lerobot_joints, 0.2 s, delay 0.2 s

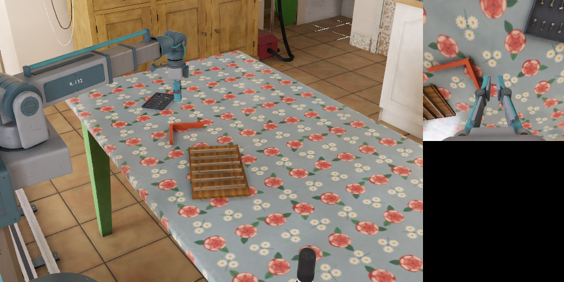R joints -18 89 94 95 0 -89 55, 669 203 101, 1 -1 -100, 60 80 0, 11. Torso joints 605. Base. Camera -124 -1386 914, 44 75 -50, 86 -52 -2
{"j1.pos": -18.1, "j2.pos": 89.4, "j3.pos": 94.1, "j4.pos": 95.4, "j5.pos": -0.2, "j6.pos": -89.4, "j7.pos": 55.3, "grip.pos": 11, "t1.pos": 605.0, "forward.pos": 0.0, "left.pos": 0.0, "turn_left.pos": 0.0}

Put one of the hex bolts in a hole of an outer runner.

{"j1.pos": -25.9, "j2.pos": 88.4, "j3.pos": 120.8, "j4.pos": 122.1, "j5.pos": -0.1, "j6.pos": -88.5, "j7.pos": 70.9, "grip.pos": 11, "t1.pos": 605.0, "forward.pos": 0.0, "left.pos": 0.0, "turn_left.pos": 0.0}
